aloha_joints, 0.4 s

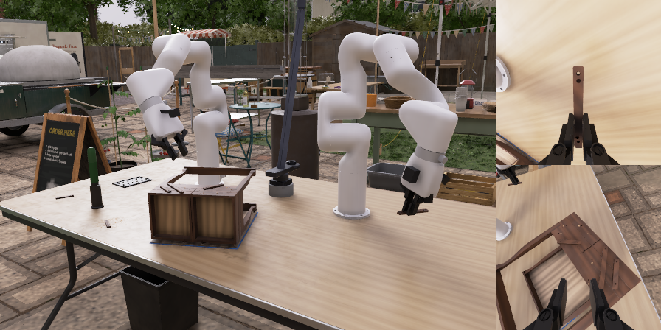R joints 96 -6 -74 121 38 52 -77, 497 -58 264, 0 61 -79, 97 -19 -14, 32. L joints -29 -18 -34 150 -3 57 -85, 212 578 117, 0 -25 -97, 43 87 -23, 10. Camera 1466 958 544, -77 -59 -23, -60 80 -3
[-0.509, -0.306, -0.594, 2.623, -0.051, 0.999, -1.476, 0.12, 1.669, -0.111, -1.292, 2.117, 0.655, 0.909, -1.340, 0.36]

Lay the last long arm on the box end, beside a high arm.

[-0.421, -0.415, -0.500, 2.618, 0.125, 1.268, -1.541, 0.00, 1.623, -0.739, -1.277, 2.419, 0.790, 0.675, -1.778, 0.36]
